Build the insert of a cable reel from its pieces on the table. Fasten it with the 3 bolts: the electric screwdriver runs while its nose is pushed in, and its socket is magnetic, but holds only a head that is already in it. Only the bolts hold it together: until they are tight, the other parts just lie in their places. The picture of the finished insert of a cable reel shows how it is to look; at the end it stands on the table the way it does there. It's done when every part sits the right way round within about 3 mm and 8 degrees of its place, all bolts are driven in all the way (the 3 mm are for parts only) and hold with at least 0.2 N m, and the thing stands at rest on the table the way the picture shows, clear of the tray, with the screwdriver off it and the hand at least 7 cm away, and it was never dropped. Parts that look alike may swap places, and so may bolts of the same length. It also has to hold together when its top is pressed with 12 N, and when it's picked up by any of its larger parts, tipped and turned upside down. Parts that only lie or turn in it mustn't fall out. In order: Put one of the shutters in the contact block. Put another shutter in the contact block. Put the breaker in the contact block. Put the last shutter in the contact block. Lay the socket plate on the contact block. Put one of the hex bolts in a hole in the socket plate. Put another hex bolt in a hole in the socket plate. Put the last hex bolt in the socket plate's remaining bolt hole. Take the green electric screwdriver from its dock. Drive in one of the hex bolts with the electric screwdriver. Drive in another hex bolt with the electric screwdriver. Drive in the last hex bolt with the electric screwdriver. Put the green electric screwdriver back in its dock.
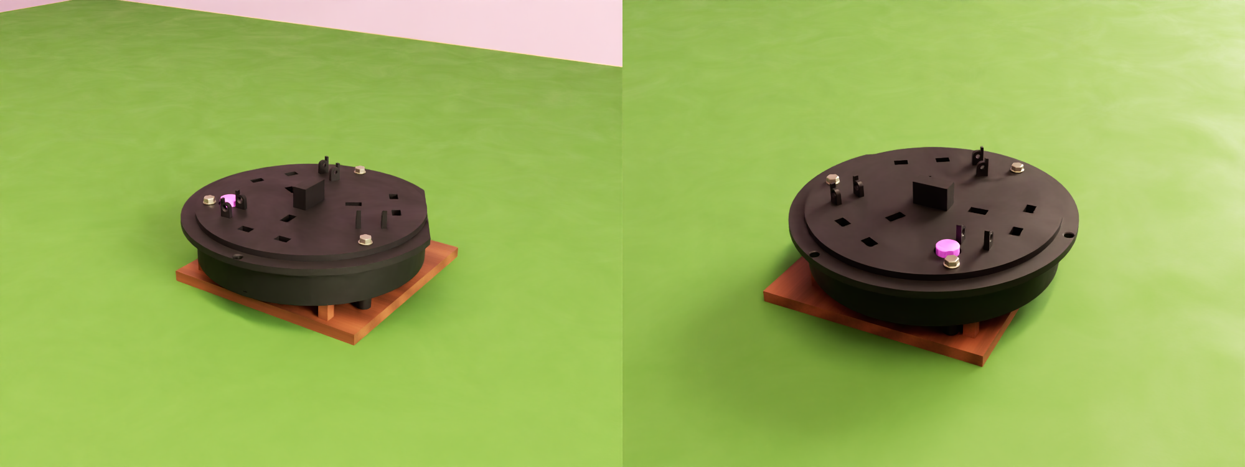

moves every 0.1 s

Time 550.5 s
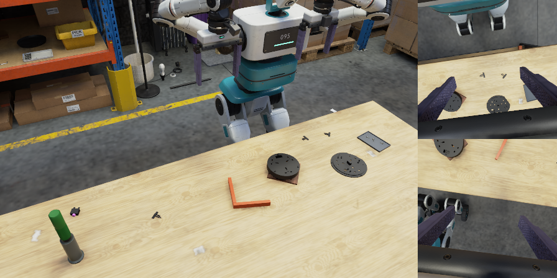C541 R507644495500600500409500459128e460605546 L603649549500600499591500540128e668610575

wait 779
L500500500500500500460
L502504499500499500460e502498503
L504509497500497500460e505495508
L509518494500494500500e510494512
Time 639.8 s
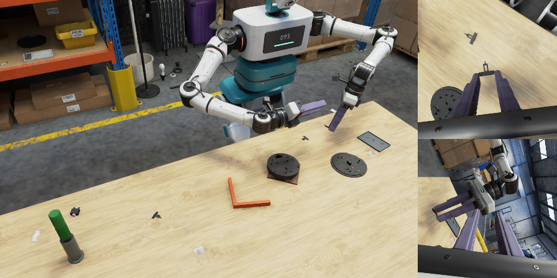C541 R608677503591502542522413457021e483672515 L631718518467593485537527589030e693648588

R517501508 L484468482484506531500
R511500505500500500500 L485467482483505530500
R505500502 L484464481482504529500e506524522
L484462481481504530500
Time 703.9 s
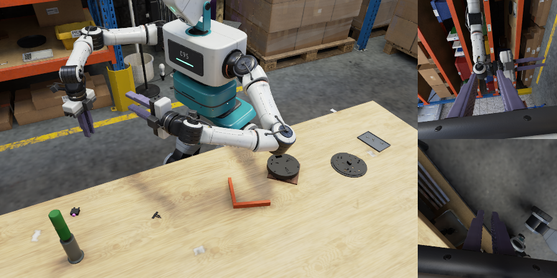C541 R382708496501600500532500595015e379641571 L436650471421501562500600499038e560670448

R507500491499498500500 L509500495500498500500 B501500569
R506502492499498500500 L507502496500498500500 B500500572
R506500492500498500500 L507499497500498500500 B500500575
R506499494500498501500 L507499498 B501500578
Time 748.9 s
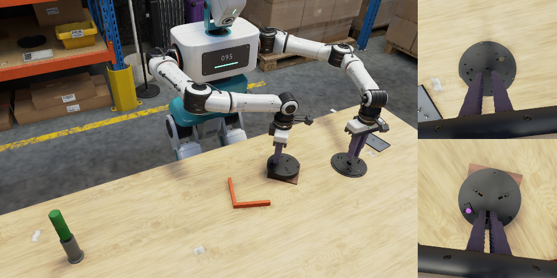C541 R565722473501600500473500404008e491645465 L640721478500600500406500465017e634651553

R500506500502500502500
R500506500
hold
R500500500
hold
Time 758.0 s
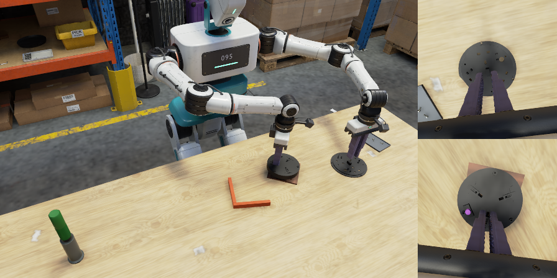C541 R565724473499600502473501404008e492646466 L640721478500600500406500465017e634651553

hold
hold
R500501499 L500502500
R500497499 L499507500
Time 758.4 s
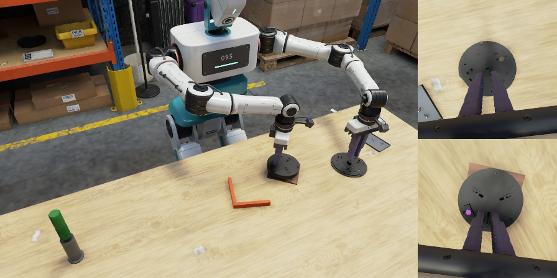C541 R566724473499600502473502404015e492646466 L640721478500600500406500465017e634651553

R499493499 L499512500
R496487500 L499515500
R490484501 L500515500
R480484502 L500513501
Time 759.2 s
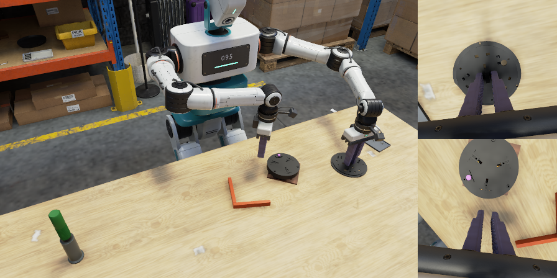C541 R547714474500600501473501404015e474639459 L640731478500600500406500465017e634655552

R448491505 L500500500500500500483
R448492506
R451493506
R457493504e461494500
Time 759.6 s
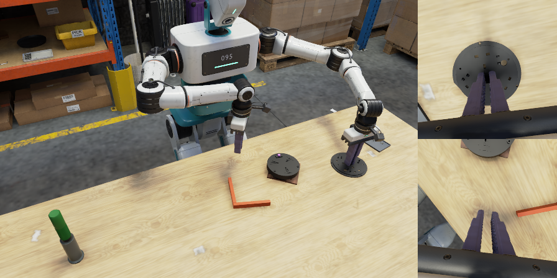C541 R525710477500600501473501404015e453637456 L640731478500600500406500465007e634655552

R466495503
R476497502
R486498501
R494499501
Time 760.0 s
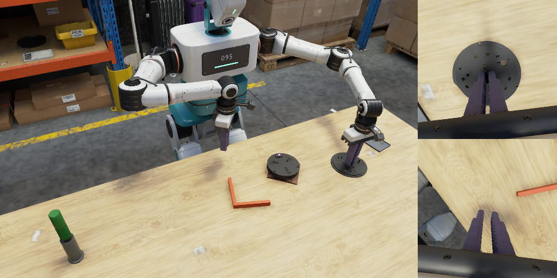C541 R514708478500600502473501404015e442636457 L640731478500600500406500465007e634655552

hold
hold
hold
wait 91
L500498500
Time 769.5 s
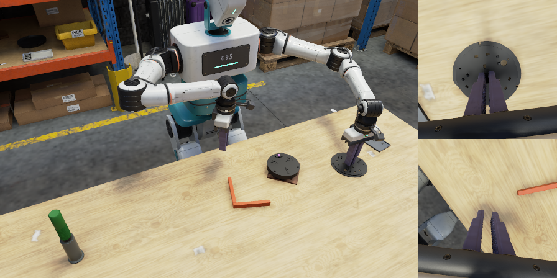C541 R514708478499600502473501404015e442636457 L640731478500600500406500465007e634655552

L499495500
L498489499500501500500
L496484499500504500500
L489480499500512500500
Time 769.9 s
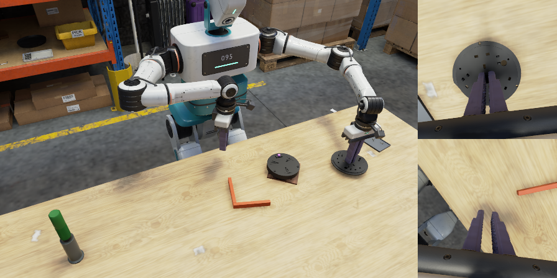C541 R514708478499600502473501404015e442636457 L639727478500600500405500467007e634653553

L480477498500522500500
L469477496500532500500
L459481495500540500500
L453484494500545500500
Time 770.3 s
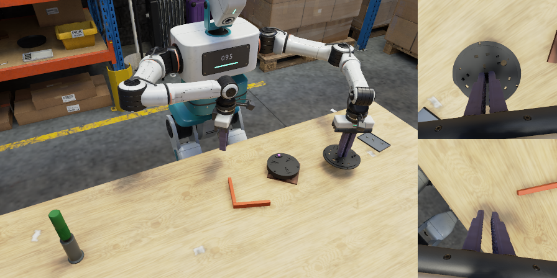C541 R514708478499600502473501404015e442636457 L626717476501600499401501513007e634650552

L450486494501547501500
L451487494501547501500
L454490494500545500500
L453493493500544500500e489494480
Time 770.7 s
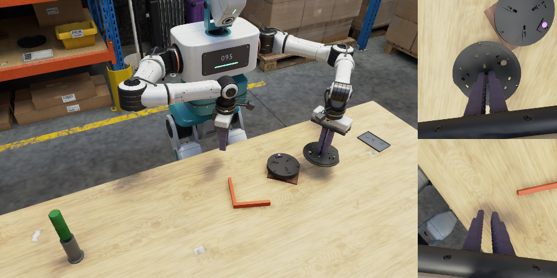C541 R514708478499600502473501404015e442636457 L605712474501600499433501574007e630648545

L450496493501546501500
L449500494500547501500
L450504495500546500500
R500500500 L456506496500540500500
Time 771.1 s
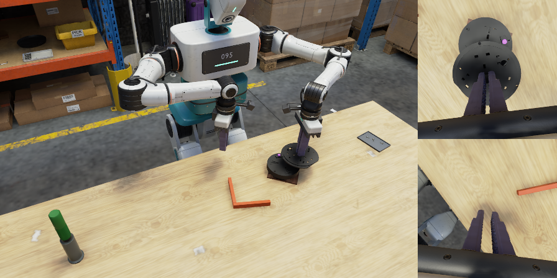C541 R514708478499600502473501404015e442635456 L583711471501600499497501600007e624647535

L466510497500532500500
L478513498500522501500
L489513499500511501500
L496511500500504500500
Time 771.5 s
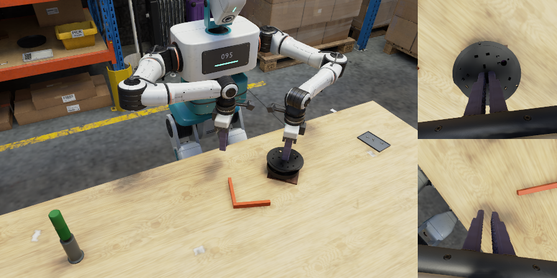C541 R514708478499600502473501404015e442635456 L572717470500600500532500595007e619650529

L499507500
L500504500
hold
hold
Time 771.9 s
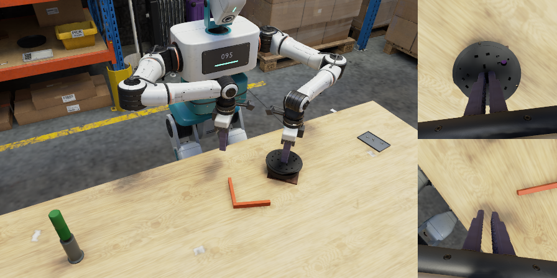C541 R514708478499600502473501404015e442635456 L572719471500600500533500594007e619651529

hold
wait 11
L500501500
L500505501499500500500
L500508502
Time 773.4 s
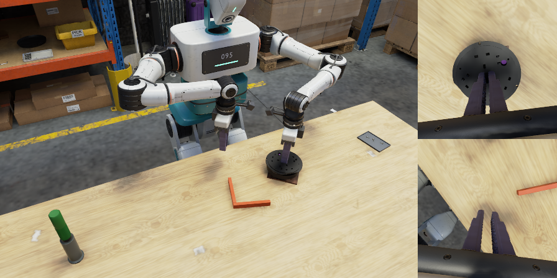C541 R514708478499600502473501404015e442635456 L572720471500600499533501595007e619651530

L500506502
hold
hold
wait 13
L500502500499501500500
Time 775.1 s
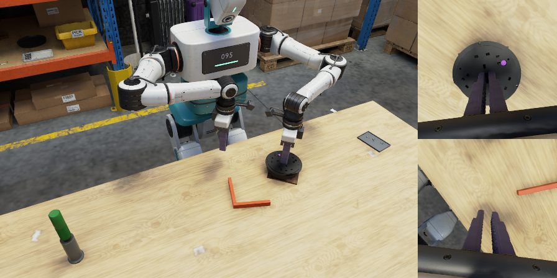C541 R514708478499600502473501404015e442635456 L572721471500600498533501594007e620652530

L500504500
L501504500
hold
hold
L501501500499500500500
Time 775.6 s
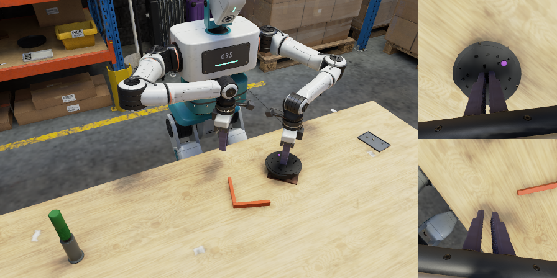C541 R514708478499600502473501404015e442635456 L572722471500600498534502594007e620653530

hold
hold
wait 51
L500501500500500500515
L500501500500500500509
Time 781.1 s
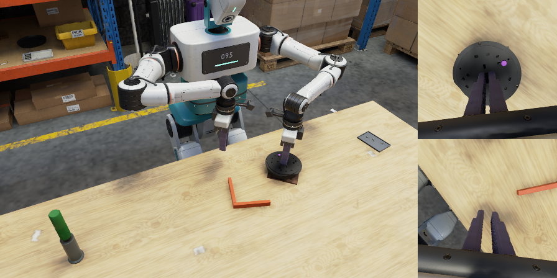C541 R514708478499600502473501404015e442635456 L572722471500600498533502594007e620653531

hold
hold
hold
hold
hold
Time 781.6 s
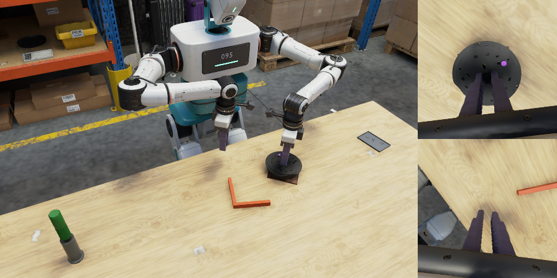C541 R514708478499600502473501404015e442635456 L572723471500600498533502594016e620653531

L500497499
L500494499
L502490501500499500500
L505487503500497500496
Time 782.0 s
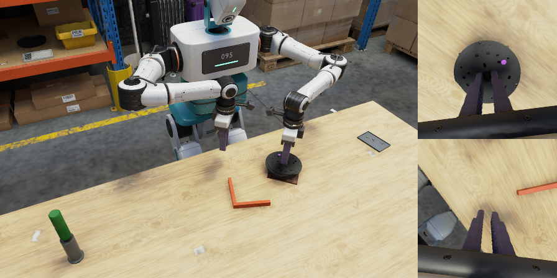C541 R514708478499600502473501404015e442635456 L573720471500600498533502594016e620652531

L514487506500492500500
L524489509500485500500
L535494513500478500506
L544500516501473501500
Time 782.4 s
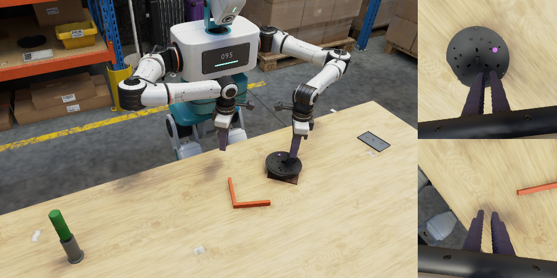C541 R514708478499600502473501404015e442635456 L583715475501600497512503599012e626650538

L548504517501470501500
L548505518500469500500
L546505517500471500500
L545506516501472500500
